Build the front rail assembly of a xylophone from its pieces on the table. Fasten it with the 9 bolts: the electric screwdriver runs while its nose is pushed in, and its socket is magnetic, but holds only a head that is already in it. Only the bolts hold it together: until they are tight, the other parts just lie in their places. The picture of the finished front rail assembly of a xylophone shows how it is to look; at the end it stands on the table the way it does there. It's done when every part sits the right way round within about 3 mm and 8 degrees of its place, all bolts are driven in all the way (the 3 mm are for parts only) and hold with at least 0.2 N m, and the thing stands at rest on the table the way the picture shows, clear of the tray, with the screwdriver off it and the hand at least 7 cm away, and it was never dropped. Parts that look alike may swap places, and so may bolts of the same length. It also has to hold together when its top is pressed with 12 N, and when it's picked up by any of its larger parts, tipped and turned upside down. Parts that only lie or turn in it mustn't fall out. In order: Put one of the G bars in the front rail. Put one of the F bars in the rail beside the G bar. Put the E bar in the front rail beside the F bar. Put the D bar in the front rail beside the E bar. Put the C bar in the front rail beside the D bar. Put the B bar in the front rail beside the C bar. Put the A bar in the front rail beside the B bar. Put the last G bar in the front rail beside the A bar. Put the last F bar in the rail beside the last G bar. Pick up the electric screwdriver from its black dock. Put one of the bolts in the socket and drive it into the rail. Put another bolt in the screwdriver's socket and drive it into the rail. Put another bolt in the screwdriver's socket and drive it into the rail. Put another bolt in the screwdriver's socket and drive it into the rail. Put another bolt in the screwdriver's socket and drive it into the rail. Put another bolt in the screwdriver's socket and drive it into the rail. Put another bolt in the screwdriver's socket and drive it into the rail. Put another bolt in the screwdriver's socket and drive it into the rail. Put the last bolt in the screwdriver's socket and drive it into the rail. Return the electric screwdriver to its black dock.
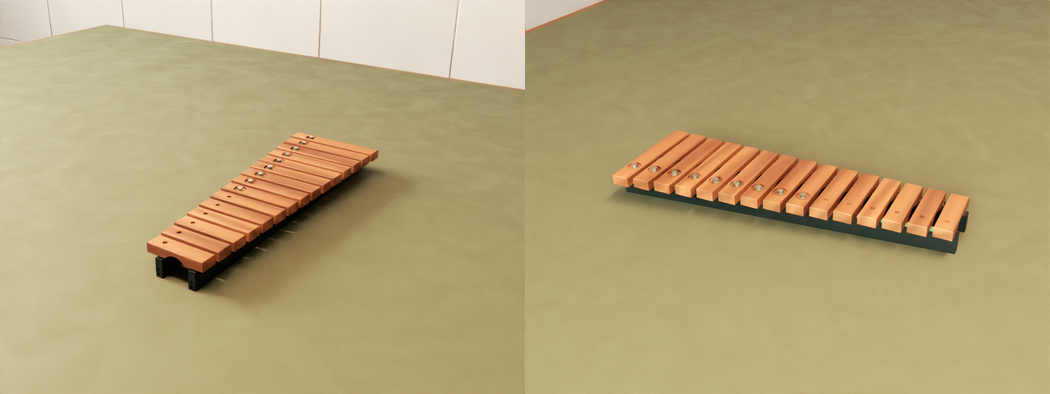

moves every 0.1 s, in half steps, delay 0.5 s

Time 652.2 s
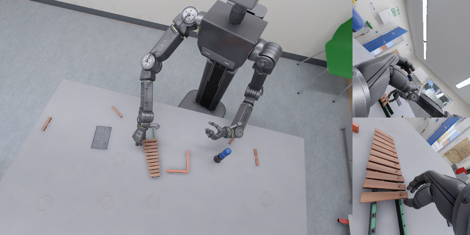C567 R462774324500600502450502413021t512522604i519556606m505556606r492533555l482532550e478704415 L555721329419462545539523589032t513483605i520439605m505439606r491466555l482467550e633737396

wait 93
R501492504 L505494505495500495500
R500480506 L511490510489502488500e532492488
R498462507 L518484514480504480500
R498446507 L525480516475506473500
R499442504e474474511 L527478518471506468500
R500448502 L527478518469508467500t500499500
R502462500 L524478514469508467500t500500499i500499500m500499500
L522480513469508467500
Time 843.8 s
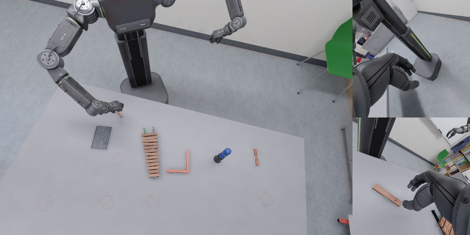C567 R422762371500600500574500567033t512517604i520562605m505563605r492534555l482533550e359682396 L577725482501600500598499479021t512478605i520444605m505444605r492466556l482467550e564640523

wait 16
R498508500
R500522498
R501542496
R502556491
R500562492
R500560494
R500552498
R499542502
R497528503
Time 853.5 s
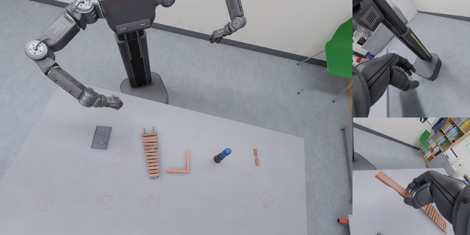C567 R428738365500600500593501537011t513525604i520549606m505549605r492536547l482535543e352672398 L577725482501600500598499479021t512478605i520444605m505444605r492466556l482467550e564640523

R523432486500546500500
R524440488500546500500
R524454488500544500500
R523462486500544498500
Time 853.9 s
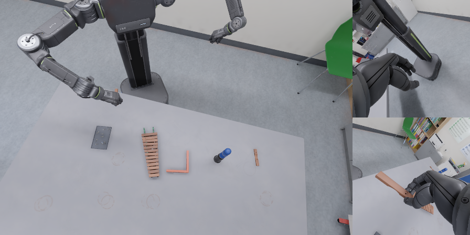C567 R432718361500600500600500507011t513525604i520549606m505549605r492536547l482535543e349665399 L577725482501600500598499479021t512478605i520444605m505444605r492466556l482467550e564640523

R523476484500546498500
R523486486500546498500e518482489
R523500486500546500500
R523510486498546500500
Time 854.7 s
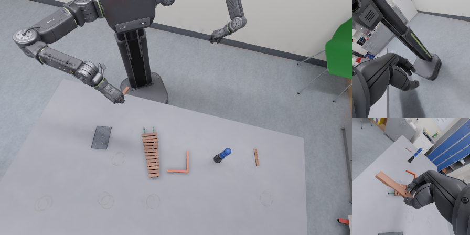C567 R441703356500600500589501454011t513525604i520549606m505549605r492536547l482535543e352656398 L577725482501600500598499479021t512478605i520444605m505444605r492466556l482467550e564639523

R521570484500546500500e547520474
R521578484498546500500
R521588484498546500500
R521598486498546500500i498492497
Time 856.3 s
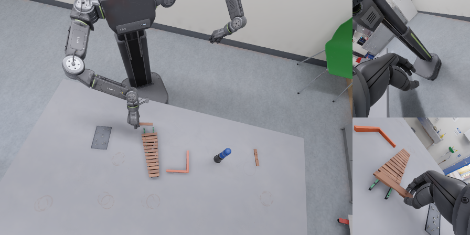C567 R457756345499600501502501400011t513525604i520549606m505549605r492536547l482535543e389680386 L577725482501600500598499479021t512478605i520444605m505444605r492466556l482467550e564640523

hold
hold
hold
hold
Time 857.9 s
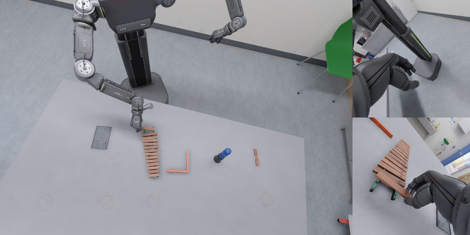C567 R459768344498600500489500401011t513525604i520549605m505549605r492536547l482535543e397689388 L577725482501600500598499479021t512478605i520444605m505444605r492466556l482467550e564640523

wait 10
R498502500498502499500
R500508498493502498500
R499514496491502496500
R499516496491500496500
R498514499493500496500
R498514500495500497500
R499514502e511506503
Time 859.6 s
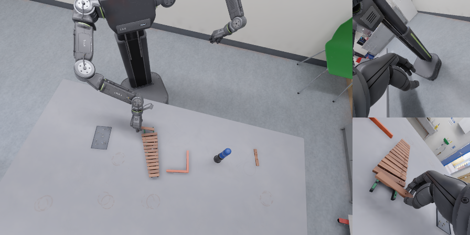C567 R459768344498600500489500401011t513525604i521549606m505549605r492536547l482535543e397689388 L577725482501600500598499479021t512478605i520444605m505444605r492466556l482467550e564640523

R500514502
R504512501
R508510500
R512506499t502514496
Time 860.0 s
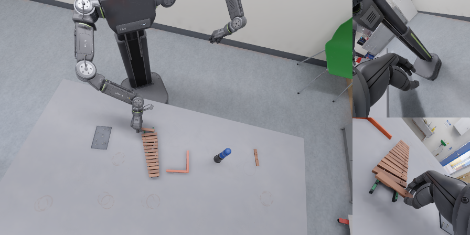C567 R459771343500600496488496401011t513525604i521549606m505549605r492536547l482535543e398691389 L577725482501600500598499479021t512478605i520444605m505444605r492466556l482467550e564640523

R516502500
R516500500
hold
hold
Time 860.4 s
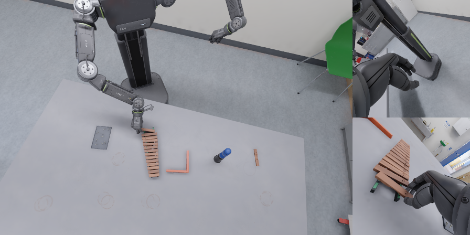C567 R459774343501600494488494401011t513525604i521549606m505549605r492536547l482535543e399692389 L577725482501600500598499479021t512478605i520444605m505444605r492466556l482467550e564640523

hold
hold
hold
hold
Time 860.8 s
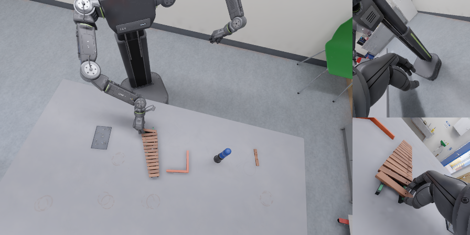C567 R462775342501600494488494401011t513525604i521549606m505549605r492536547l482535543e402693390 L577725482501600500598499479021t512478605i520444605m505444605r492466556l482467550e564640523

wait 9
Rm500495498
hold
Ri498492497
hold
hold
hold
hold
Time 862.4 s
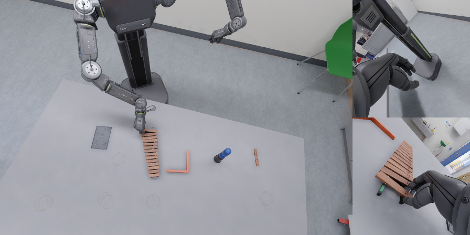C567 R463775342501600494488494401011t513525604i521549606m505549605r492536547l482535543e403693390 L577725482501600500598499479021t512478605i520444605m505444605r492466556l482467550e564640523

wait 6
Rt502512497i499494498m499495498
R499500504t501505499i499497499m500498499
R500500508t500499500i500501500m500501500
Ri500501500
Rt500498500i500502500m500502500
Rt500498500i500502500m500502500
Rt500496500i500504500m500504500
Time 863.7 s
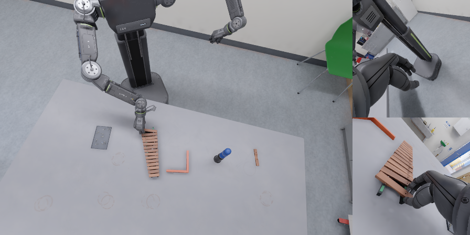C567 R463775342501600494488494401011t513525604i520549606m506549605r492536547l482535543e403693390 L577725482501600500598499479021t512478605i520444605m505444605r492466556l482467550e564640523

Rt500497500m500504500
Rt500499500i500505500m500504500r500500503l500499503
Rt500502500r500499504
Rr500498506l500499505
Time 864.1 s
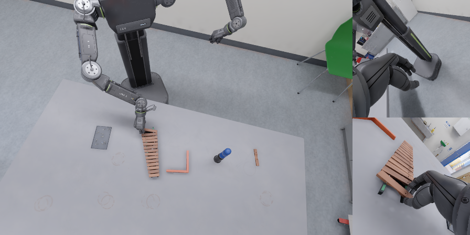C567 R463775343501600494488494401015t513523604i520551606m506551605r492536547l482535543e403694390 L577725482501600500598499479021t512478605i520444605m505444605r492466556l482467550e564640523

Ri500500499
R494500501r500500503l501499503
R490500502r500500502l501499502
R485500504500502500500l500500501
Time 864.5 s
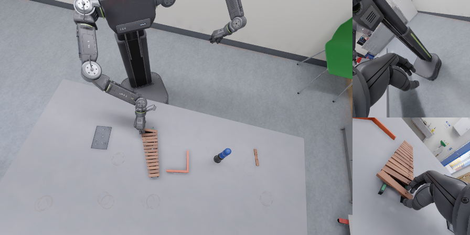C567 R463775343501600494488494401022t513520604i520555606m506555605r492536547l482535543e403694390 L577725482501600500598499479021t512478605i520444605m505444605r492466556l482467550e564640523

R485498504502514500500l500500501
R486498503504528501500r500499501
R491498504506540500500
R495498503508546500500e539506507
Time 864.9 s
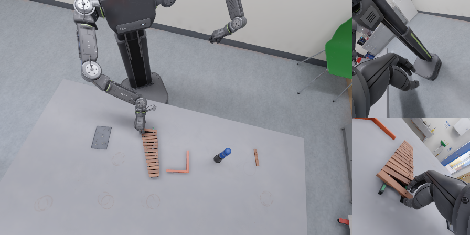C567 R463775343501600494488494401022t513522604i520557605m506556605r492534553l482533548e403694390 L577725482501600500598499479021t512478605i520444605m505444605r492466556l482467550e564640523

R496498501508548500500
R494498500508546500500
R493498496506534500500
R494498491
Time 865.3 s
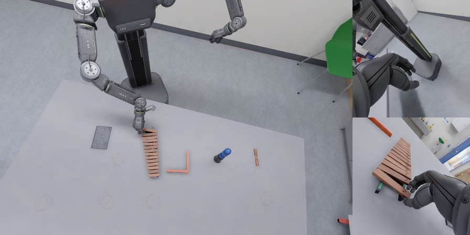C567 R461775344501600495481495402021t513522604i520556605m506556605r492534555l482533550e402694390 L577725482501600500598499479021t512478605i520444605m505444605r492466556l482467550e564640523

R495498487
R496498485
R496498485
R495498487
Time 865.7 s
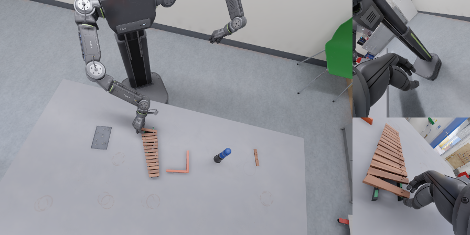C567 R460775344500600500455500411021t513522604i520556605m506556605r492533555l482533550e409695392 L578725482501600500598499479021t512478605i520444605m505444605r492466556l482467550e564640523

R496498491
R496498493
hold
R498498499
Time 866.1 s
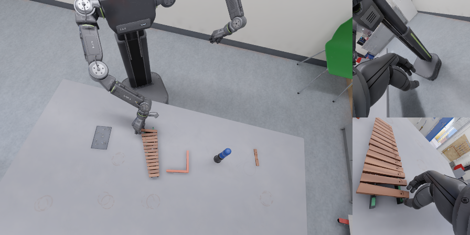C567 R460775342500600502448502415021t513522604i520556605m506556605r492533555l482533550e411696392 L577725482501600500598499479021t512478605i520444605m505444605r492466556l482467550e564640523

hold
hold
hold
hold
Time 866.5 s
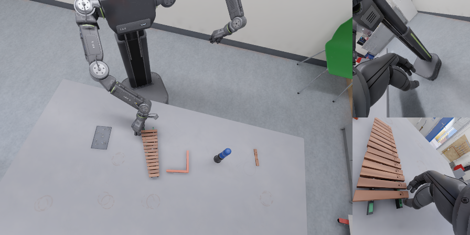C567 R459775340500600502448501415021t513522604i520556605m506556605r492533555l482533550e412696393 L577725482501600500598499479021t512478605i520444605m505444605r492466556l482467550e564640523

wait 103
R498494500 L495498503500498500500t500501500i500499501m501499500
R497476503 L484500508500492500500
R493454506501500498500e480466480 L471504516500484500500t500502500i500498500m500498500
R488434511506500490500e459440467 L454506520500474500500
R480424520513500484500t500499500i500501500m499501500e441422464 L445510518500468500500m500498500
R473434530523498476500e426422467 L444516506498462500500i500499500
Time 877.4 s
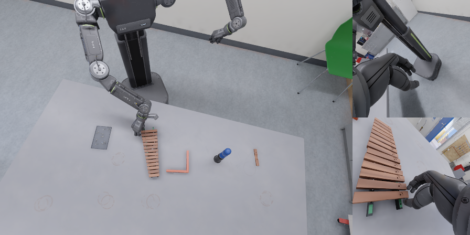C567 R459775339500600502448501415021t513522604i520556605m506556605r492533555l482533550e412696393 L577725482501600500598499479021t512478605i520444605m505444605r492466556l482467550e564640523

R466448536529496470500 L448524491498462500500t501502500i500498500
R464464538532496465500m500501500e407460491 L457536468498462500500m500499500
R466472538532496463500t500499500i500501500 L467544444500462500500t500502500m500499500
R466476538532496463500 L477548425500464500500i500499500m500499500
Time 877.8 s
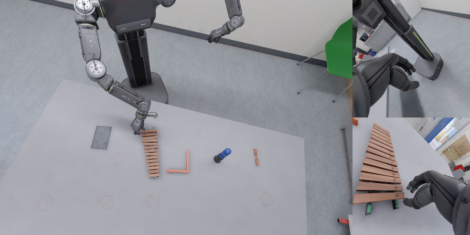C567 R459769340502600502448503415021t513522604i520556605m506556605r492533555l482533550e408691390 L574726484501600500599499487024t512479605i520442605m505442605r492466556l482467550e562636524

R467478539534496464500m500501500 L488550412498468500500t500501500i500499500m500499500
R467478539534496462500 L495552406498472500500m500499500
R467478539534496462500t500499500i500501500m500501500 L500552403498474500500t500501500i500499500m500499500
R467478539532496463500 L502550402498476499500
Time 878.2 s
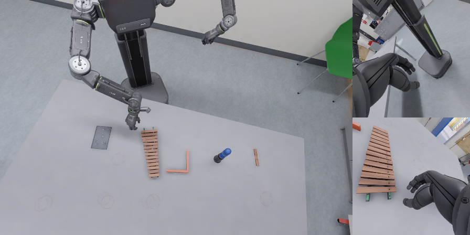C567 R455759346517597516452522415023t513521604i520557605m505557605r492533555l482533550e394680385 L565730483501600500600499509027t513481605i520441605m506441605r492466556l482467550e561634526

R467480539532496463500m500501500 L504548402498478499500t500501500i500499500m500499500
R466480538532496463500 L505548400498480499500
R466480538532496463500t500499500i500501500m500501500 L511548396498480499500t500501500i500499500m500499500
R464480538532496463500 L512548396498480499500
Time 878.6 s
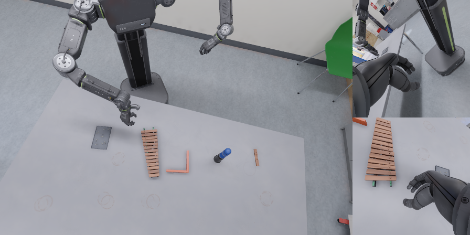C567 R450755353536587534461547421025t513520604i520558605m505558605r492533555l482533550e379678387 L563739469500600501596500529029t513482605i520439605m505440605r492466556l482467550e566646523

R464480538532496463500t500499500m500501500 L513548398500482498500t500501500m500499500
R467482539531496461500 L512544404500484498500
R469482539531496461500t500499500i500501500m500501500 L513540412500484498500
R471482540531496461500 L511532429499488496500
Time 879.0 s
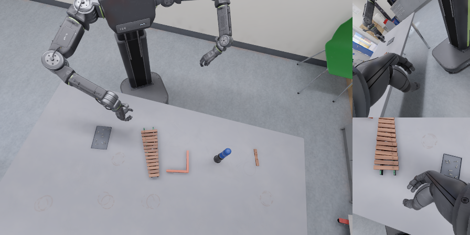C567 R445751360552569550475568431027t513520604i520559605m505559605r492533555l482533550e366679392 L563748452499600500591500541031t513483605i520438605m506439605r492466556l482467550e568668520

R471482540532496463500t500499500m500501500 L507522449499490496500
R471482540532496463500e476516521 L505512470
R472482542532494463500t500499500i500501500
R473482540532496463500
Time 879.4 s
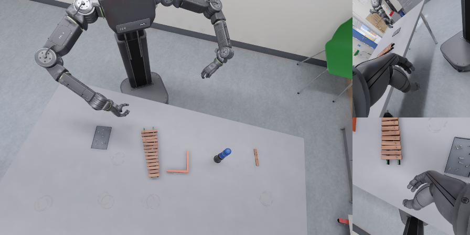C567 R440747367563547562492583445028t512519604i520560605m505560605r492533555l482533550e357681397 L566757434499600500586501551033t512483605i520438605m506438605r492466556l482467550e565690510

R474482542532496463500t500499500m500501500
R473482540532496463500
R473484540532496463500t500499500i500501500
R474484542530494463500
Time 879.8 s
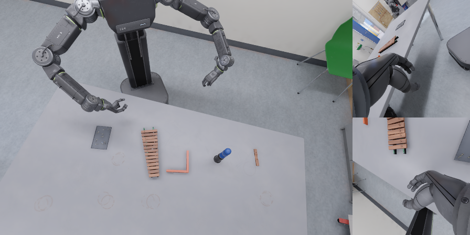C567 R436744374569520570513591462030t512518604i520561605m505561605r492533555l482533550e351684402 L568761424500600500583500556033t512483605i520438605m506437605r492466556l482467550e563697501

R475484539529496468500
R482490527519496477500
R491494515
R497498505
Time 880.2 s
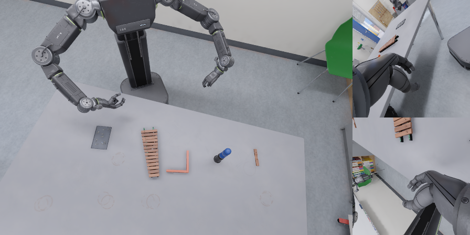C567 R431739381569491572533592480032t512517604i520562605m505562605r492533555l482533550e348688406 L568761423500600500583500556033t512483605i520438605m506437605r492466556l482467550e563698500

hold
hold
hold
hold
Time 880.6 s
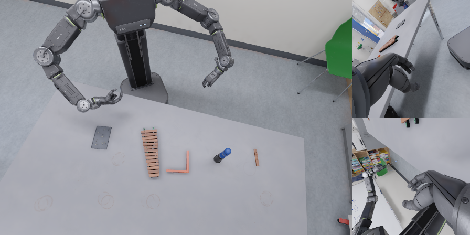C567 R427736387563467570551586495033t512517604i520562605m505562605r492533555l482533550e347691409 L568761423500600500583500556033t512483605i520438605m506437605r492466556l482467550e563698500

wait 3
B500501500
B502504497
B506509493
B510516489
B514523485
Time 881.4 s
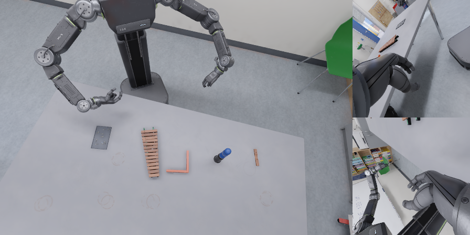C567 R427736388562465570552585497033t512517604i520562605m505562605r492533555l482533550e347692409 L568761423500600500583500556033t512483605i520438605m506437605r492466556l482467550e563698500

B518528481
B522533477
B525539474
B528544470
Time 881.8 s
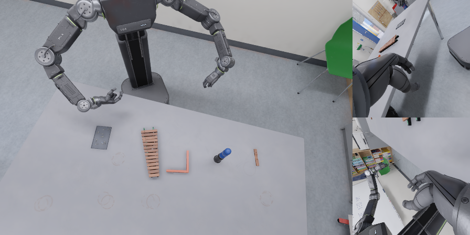C567 R427736387563465569553585496033t512517604i520562605m505562605r492533555l482533550e348692409 L569761421501600500583500555033t512483605i520438605m506437605r492466556l482467550e565698499

B531547467
B533551465
B535554463
B537557461
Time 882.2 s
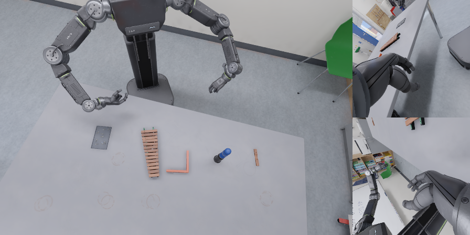C567 R436736385567465566552585493033t512517604i520562605m505562605r492533555l482533550e357692412 L580761410500600500587500550033t512483605i520438605m506437605r492466556l482467550e578698489

B539559459
B540560458
B541561458
B541561458
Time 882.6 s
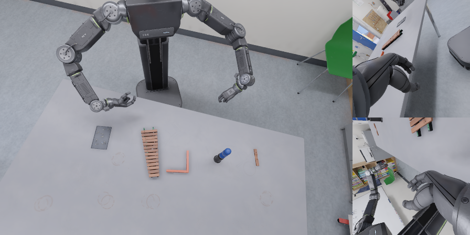C567 R449736380573465559551585488033t512517604i520562605m505562605r492533555l482533550e373692415 L595761391500600500591500541033t512483605i520438605m506437605r492466556l482467550e600698471

B540561458
B539560459
B538558460
B537556461
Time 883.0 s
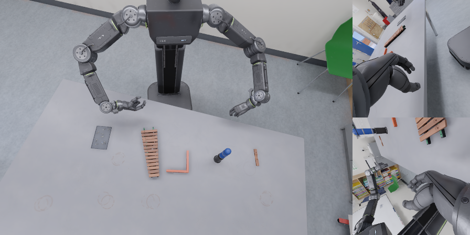C567 R465736373580465549549585481033t512517604i520562605m505562605r492533555l482533550e392692416 L610761366500600500595500530033t512483605i520438605m506437605r492466556l482467550e625698445

B535553463
B533549466
B530545469
B526541472
